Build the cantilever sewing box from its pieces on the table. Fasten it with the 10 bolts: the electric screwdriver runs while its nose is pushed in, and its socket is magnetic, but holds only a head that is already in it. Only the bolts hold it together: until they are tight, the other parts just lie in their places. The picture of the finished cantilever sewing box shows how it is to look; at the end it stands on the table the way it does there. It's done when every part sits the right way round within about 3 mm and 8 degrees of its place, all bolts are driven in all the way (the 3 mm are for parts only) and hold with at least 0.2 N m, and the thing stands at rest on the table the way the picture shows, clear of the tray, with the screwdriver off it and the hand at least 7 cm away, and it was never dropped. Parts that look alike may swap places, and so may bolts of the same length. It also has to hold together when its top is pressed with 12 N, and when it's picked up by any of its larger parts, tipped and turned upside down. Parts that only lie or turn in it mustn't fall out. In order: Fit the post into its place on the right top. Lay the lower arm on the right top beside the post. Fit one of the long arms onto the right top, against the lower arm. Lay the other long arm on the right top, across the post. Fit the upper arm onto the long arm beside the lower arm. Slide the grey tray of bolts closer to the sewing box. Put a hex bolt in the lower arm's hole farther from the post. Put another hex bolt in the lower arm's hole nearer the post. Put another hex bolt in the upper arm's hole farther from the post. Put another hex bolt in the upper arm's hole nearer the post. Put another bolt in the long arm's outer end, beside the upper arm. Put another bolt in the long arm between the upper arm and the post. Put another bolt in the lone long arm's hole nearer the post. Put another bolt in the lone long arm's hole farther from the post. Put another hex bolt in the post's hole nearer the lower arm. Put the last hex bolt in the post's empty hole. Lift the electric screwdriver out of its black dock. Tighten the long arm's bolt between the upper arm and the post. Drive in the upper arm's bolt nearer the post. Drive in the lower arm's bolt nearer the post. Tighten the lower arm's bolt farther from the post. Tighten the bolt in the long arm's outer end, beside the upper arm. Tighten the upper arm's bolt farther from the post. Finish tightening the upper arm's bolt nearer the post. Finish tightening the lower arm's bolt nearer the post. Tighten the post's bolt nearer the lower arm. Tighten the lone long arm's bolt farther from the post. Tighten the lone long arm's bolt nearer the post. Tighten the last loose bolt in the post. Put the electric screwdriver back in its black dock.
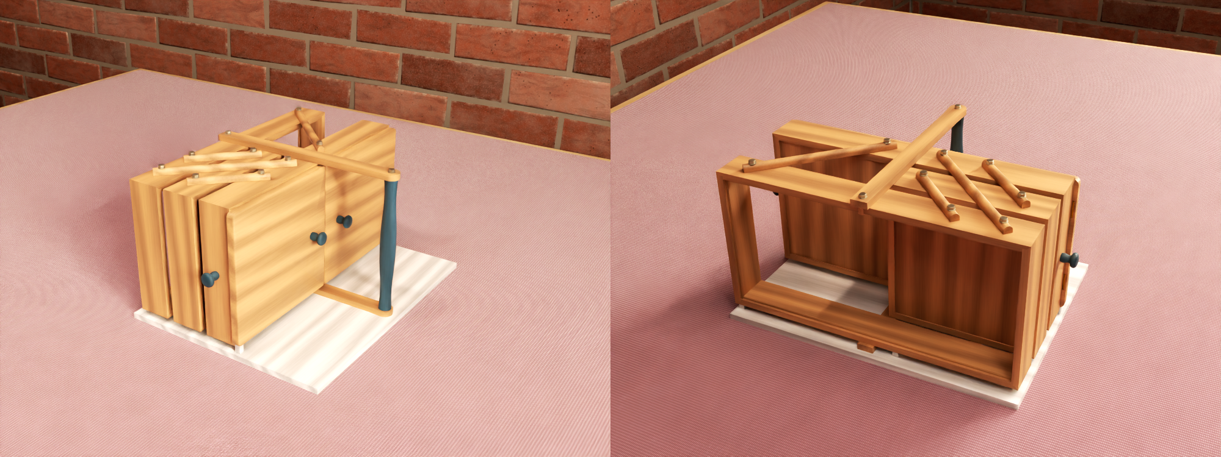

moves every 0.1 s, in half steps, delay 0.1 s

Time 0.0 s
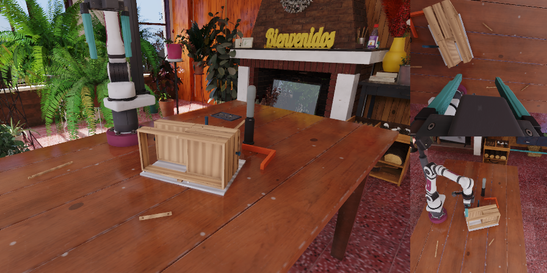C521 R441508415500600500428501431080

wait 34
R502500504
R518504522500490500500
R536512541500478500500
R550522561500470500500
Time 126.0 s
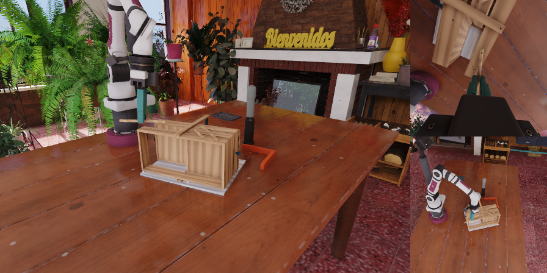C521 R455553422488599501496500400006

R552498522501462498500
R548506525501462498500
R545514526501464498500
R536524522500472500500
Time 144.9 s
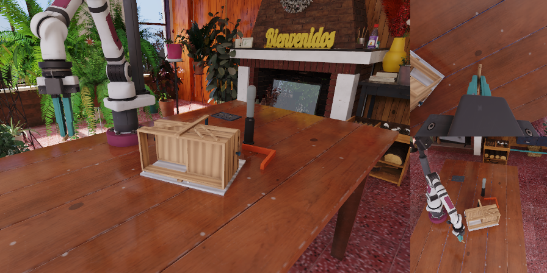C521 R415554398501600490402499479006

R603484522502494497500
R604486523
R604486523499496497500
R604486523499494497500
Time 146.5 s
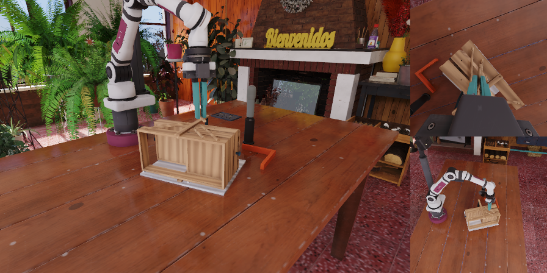C521 R500550416502600491406499466006

R545542510
R522534506
R509518500499500497500
hold
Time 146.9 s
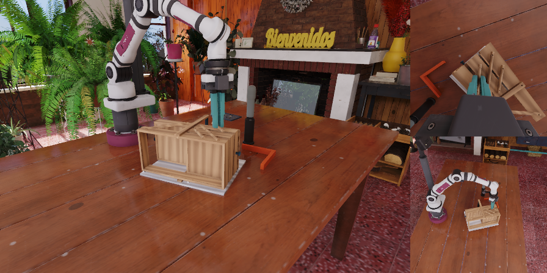C521 R510557418503600491406499465006

hold
R500500500
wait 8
R500502500
R499506502
R499510502
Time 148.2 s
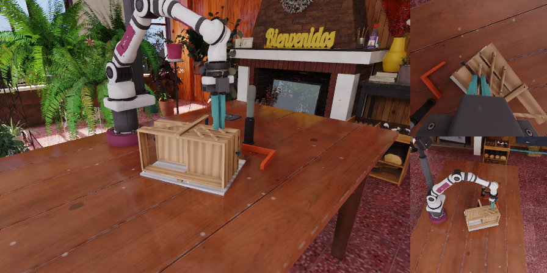C521 R510558418503600491406500465006

R500510500
R500508500
hold
hold
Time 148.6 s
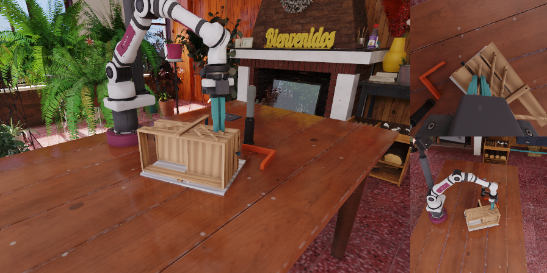C521 R510560418503600491406500465006

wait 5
R500504500500500500514
R500504500500500500508
hold
hold
R500500500500500500508
R500490500
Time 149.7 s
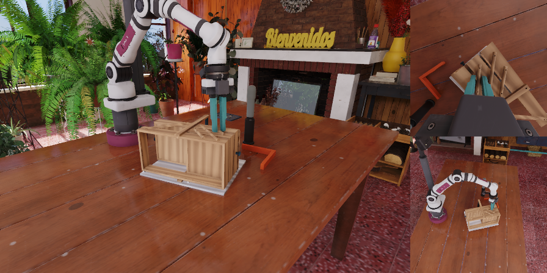C521 R510560418503600491406500465014

R502476501
R502466501
R500468500
R500482500
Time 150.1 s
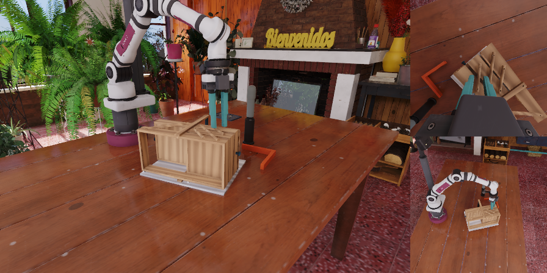C521 R511555418504600491406500465022

hold
hold
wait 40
R500498500
R504484518500498500500
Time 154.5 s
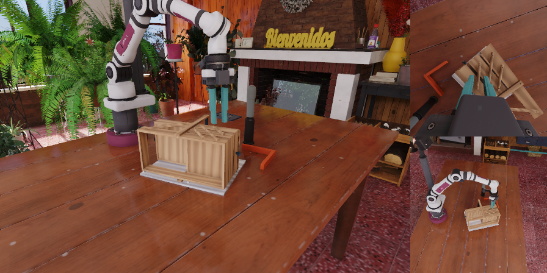C521 R511553418504600491406500465022

R507466541500496500500
R512468571502492501500
R518482593503490502489
R519498605503488502500
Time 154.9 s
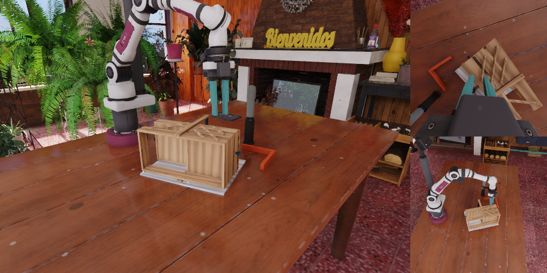C521 R512548426504600491407500462022

R519506608503488502500
R518512609504488500500
R518516609504488500500
R519518608504488500500
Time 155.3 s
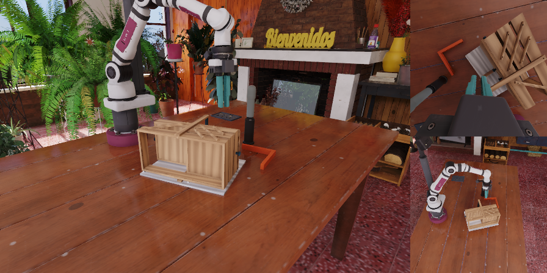C521 R516549448503600492411500454011

R519520608503488502500
R519520608503490502500
R519522608504490500500
R519526608504488500500
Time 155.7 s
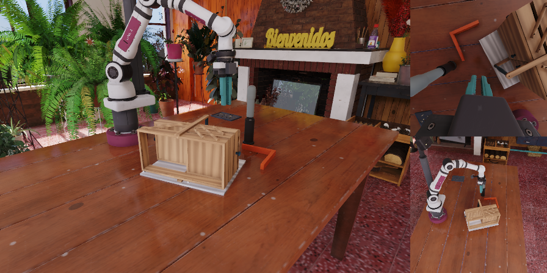C521 R520553473503600494415499447011

R519528608504488500500
R520528606504488500500
R520528606504488500500
R521528609504488500500
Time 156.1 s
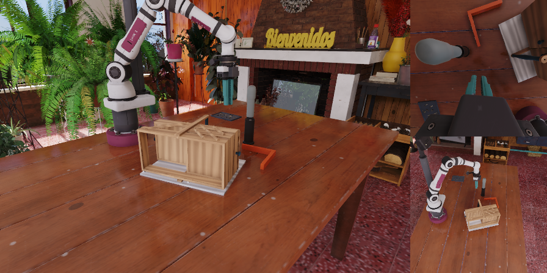C521 R524558492503600495420499441011

R520528606504488500500
R520530606504488500500
R519532605504488500500
R518532607504488500500
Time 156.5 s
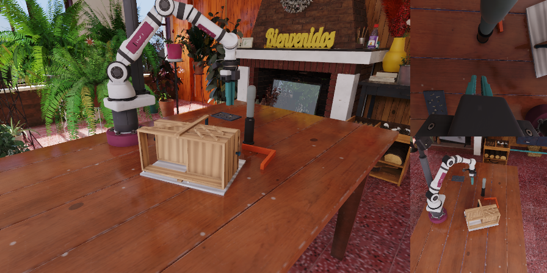C521 R528564514502600497425499434011

R520532606503490499500
R520534606503490499500
R520534606504488500500
R521534604504488500500
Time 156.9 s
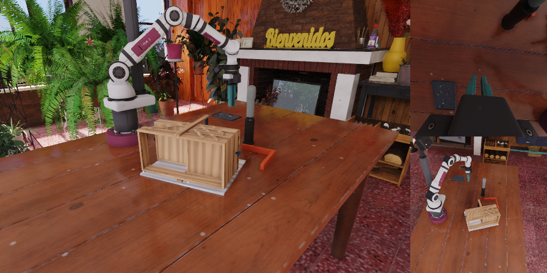C521 R531571536502600497430499428011

R520536603504488500500
R518536602504490500500
R518538602503490499500
R517536592503490499500
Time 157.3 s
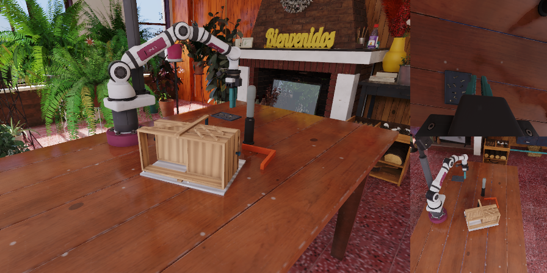C521 R535578557500600499436499423011

R516534578504490500500
R511524550
hold
hold
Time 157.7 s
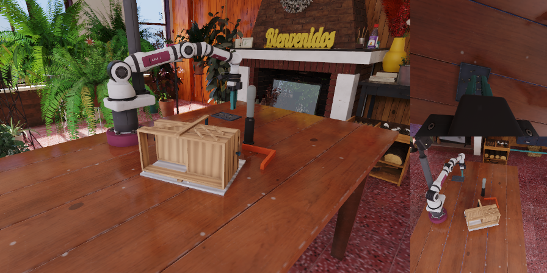C521 R537584572499600500441499419011

hold
R502500501
hold
hold
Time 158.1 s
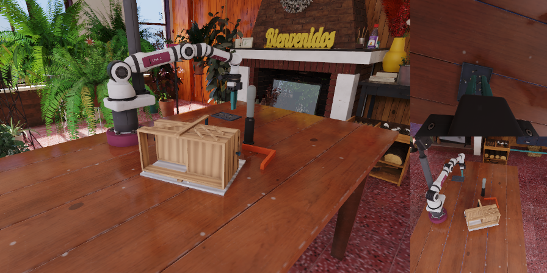C521 R538584573500600500441500419011

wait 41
R487506499500502500500
R460518498500506500500
R439528498500512500500
R432536498500518500500
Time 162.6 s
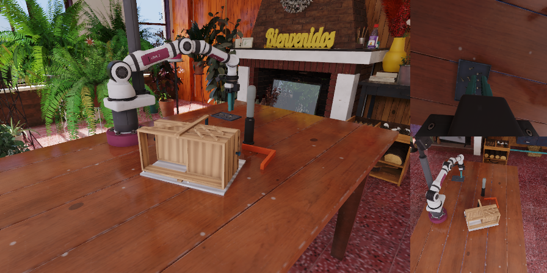C521 R533587573500600501439501421011

R446538497500518500500
R469538498499510502500
R488532500
R497524501
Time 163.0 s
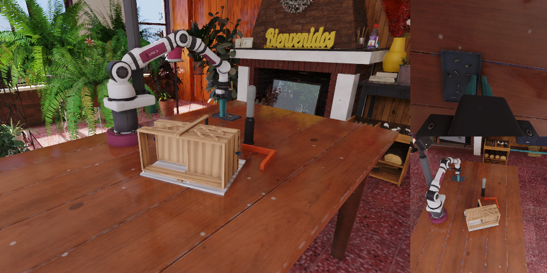C521 R523595573500600500431500427011

R500514500
hold
hold
R500500500500500500489
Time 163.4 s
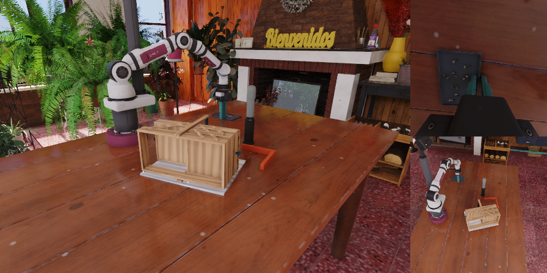C521 R523597573500600500431500427011

hold
hold
hold
hold
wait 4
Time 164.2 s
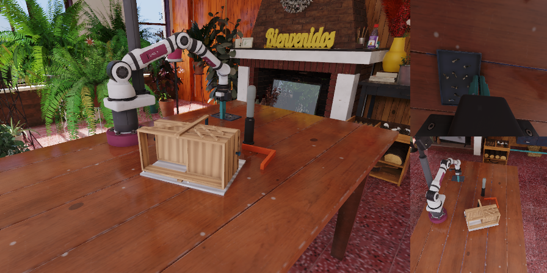C521 R523597573500600500432500427003

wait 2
R501500498500498500500
R499500497
R498500495500496500500
R497500494500494500500
R496500491498492499500
R494500490497492501500
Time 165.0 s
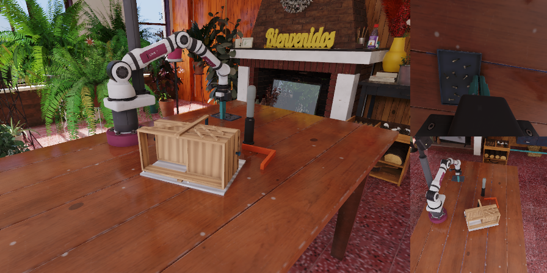C521 R523597572501600501433501425003

R494500490499490502500
R494500490499492502500
hold
hold
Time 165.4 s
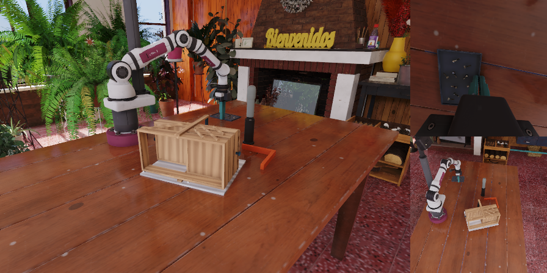C521 R523597571500600501436501423003

hold
hold
hold
hold
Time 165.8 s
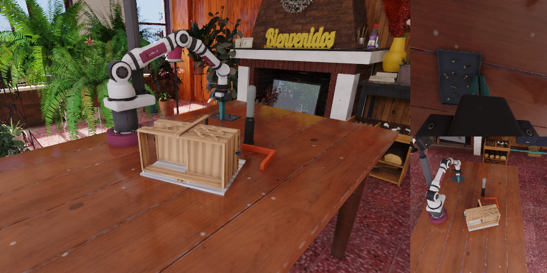C521 R523597571500600501437501423003

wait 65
R497502498499496502500
R496502495499494502500
R494500490500490500500
R492500482499484502500
R492500474499478502500
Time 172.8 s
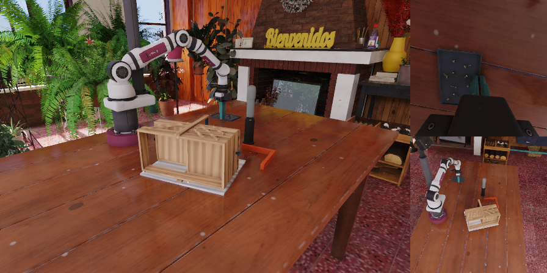C521 R522597570501600501439501421003

R492500470497474501500
R493500464497472501500
R495500456496470502500
R499500453499470502500
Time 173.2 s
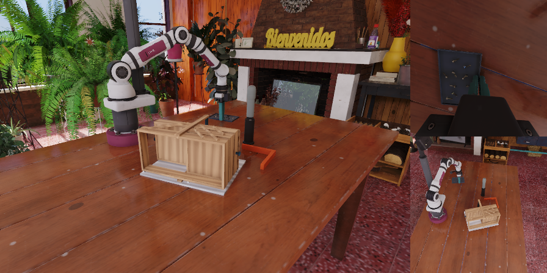C521 R521597565501600501452501412003

R503500451498470499500
R505500450497470501500
R508500449497470501500
R511500449497472501500
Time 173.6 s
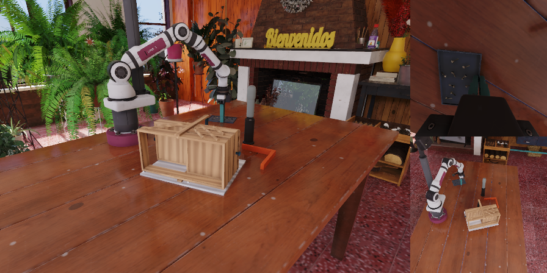C521 R522597556500600502471502404003

R513500450496474500500
R512500454497478498500
R513500457498480499500
R513500457496482500500
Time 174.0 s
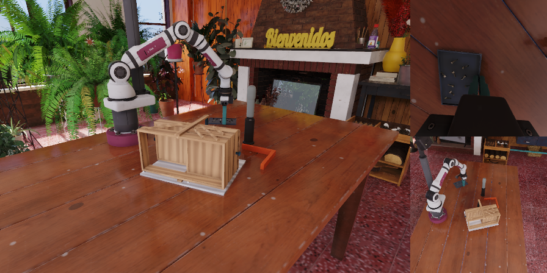C521 R524597548500600502488502401003

R513502461496484500500
R512502467498486499500
R511502469498488499500
R508502477498490499500
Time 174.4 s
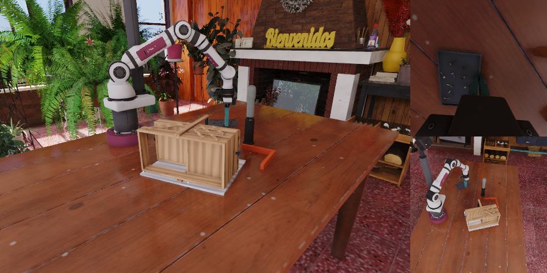C521 R526597541500600501499501400003

R505500482
R504502489497496498500
R502502492498498499514
R501502494498498499508
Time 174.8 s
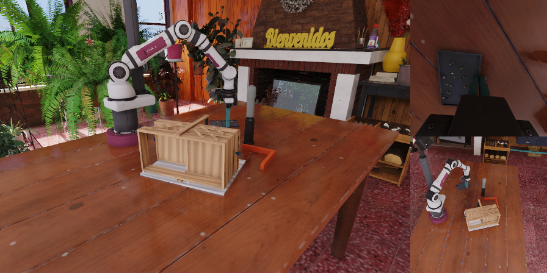C521 R527597538500600501503501400003

hold
hold
R500500500
R500494500
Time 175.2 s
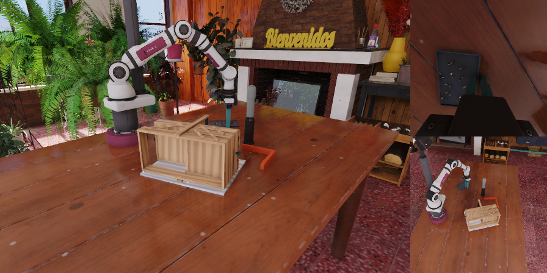C521 R527597537500600501503501400011

R500484500
R500474500
R500468500
R500474500
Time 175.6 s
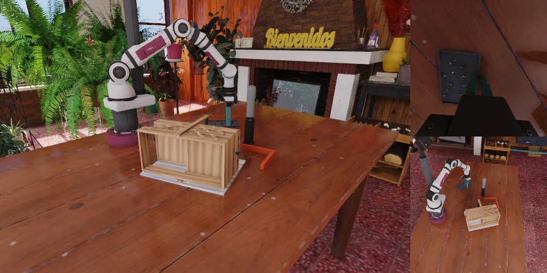C521 R527594537500600500503500400011

hold
R500498500
hold
hold
hold
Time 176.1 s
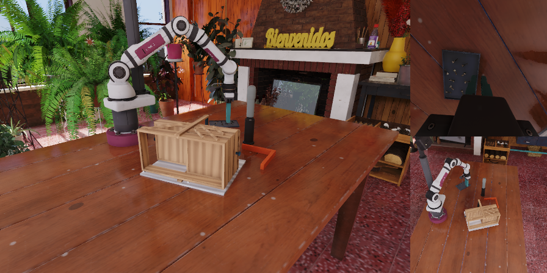C521 R527591537500600500504500400011

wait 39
R500496500500504500500
R499488502500514500500
R500484504499526502500
R500484509499536502500
R500486509499546502503
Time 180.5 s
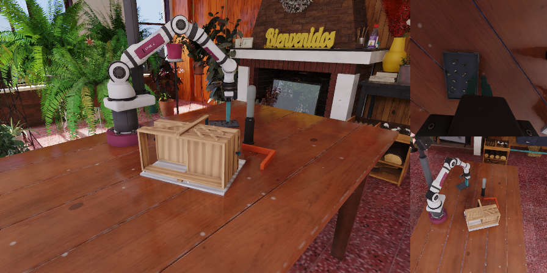C521 R527589538500600500494500400011

R499486511499558502500
R500488512499564502500
R499492513499566502500
R498494512499568502496
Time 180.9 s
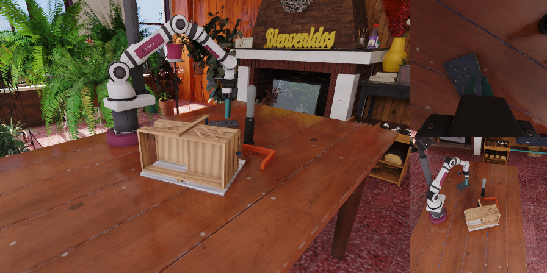C521 R527586540499600499456499410014

R498494512499568502500
R498496512497568501500
R498496512497568501500
R499496513497568501500
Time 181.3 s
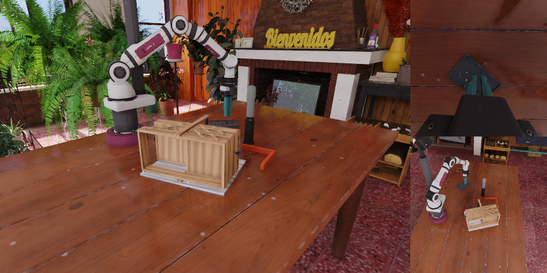C521 R527585543497600499419497442010

R498498512497568501500
R498500512497568501500
R498500512497566501500
R498500512496566500500
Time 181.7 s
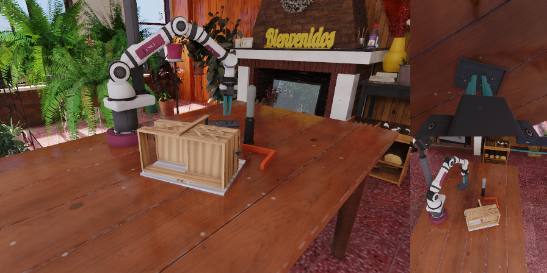C521 R527584545496600498401496487010

R498500512496568500500
R498502512496568500500
R498504512496568500500
R498504512496568500500
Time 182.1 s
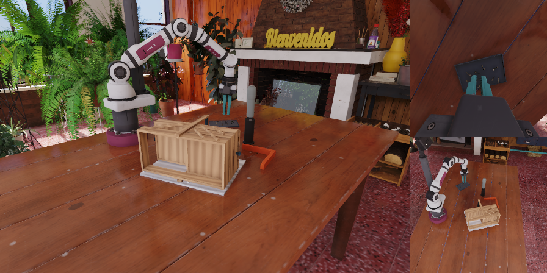C521 R526584548494600497407496535010

R498506512496566500500
R496508511496564500500
R497510510496556500500
R498512508496546500500
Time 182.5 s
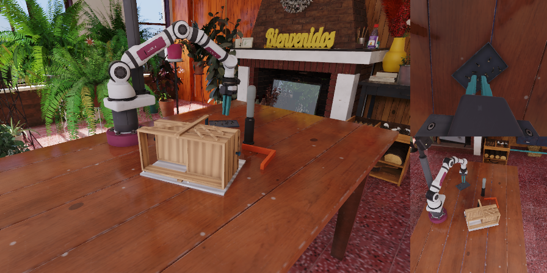C521 R525586550493600496434498575010

R499516506498536499500
R500516504498526499500
R499508502
R499502502
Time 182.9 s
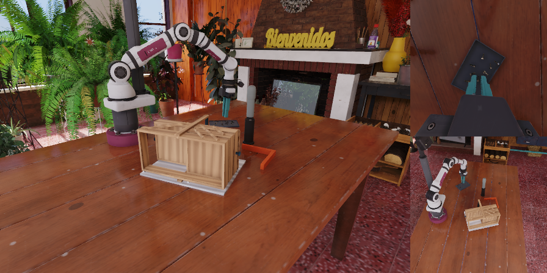C521 R525589551492600496458500591010

hold
hold
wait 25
R502502501
R517514507497504505500
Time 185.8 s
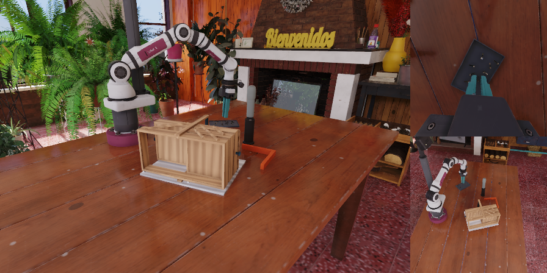C521 R525589552492600496458500591010

R530526512495510513500
R526532510495510513500
R513530505497508510500
R505524503497504505500
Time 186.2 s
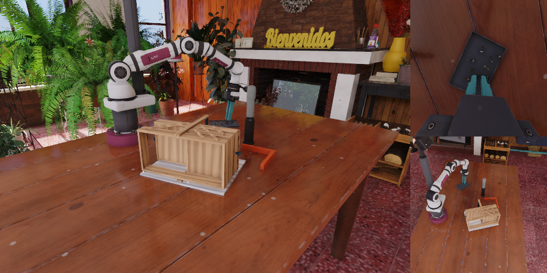C521 R529594553484599493463500593010

R503516502
R502508501
hold
hold
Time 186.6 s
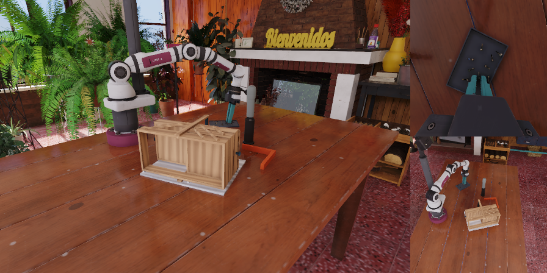C521 R530597554483598493464501593010

hold
hold
R500502500500500500490
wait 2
R501502498
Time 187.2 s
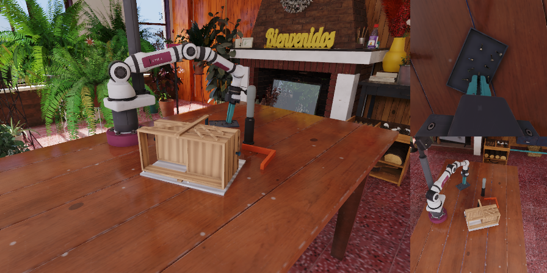C521 R530597554483598493464501593006

hold
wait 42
R500500500
R497484498
R492462493
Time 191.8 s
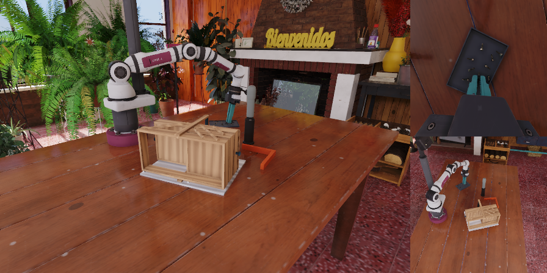C521 R530596553483598493464501593006

R485442473502500497500
R477432448504500493500
R479432428503500490500
R487434417503500486500
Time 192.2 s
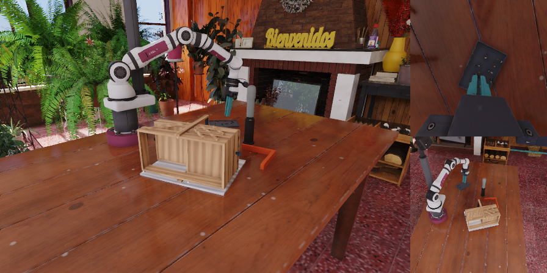C521 R527585546487599495464500593006

R497440408504500484500
R501444406505500482500
R502448404506500481500
R499452401507500479500
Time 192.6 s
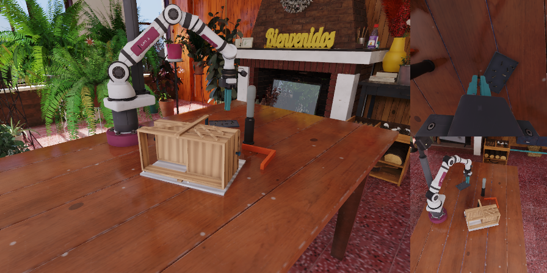C521 R526572528500600500464500593006

R497456400507500479500
R496458399506498478500
R494458398507500476500
R489460397507500476500
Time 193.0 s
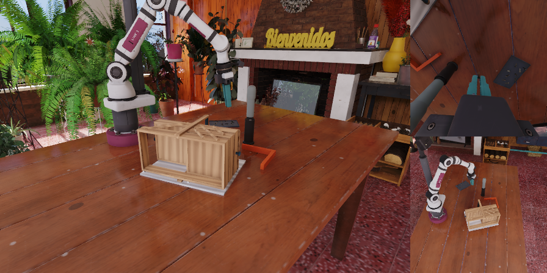C521 R525563507517598507463500593006

R487462398508500477500
R484466399509500475500
R482466398508500474500
R478468400508500474500
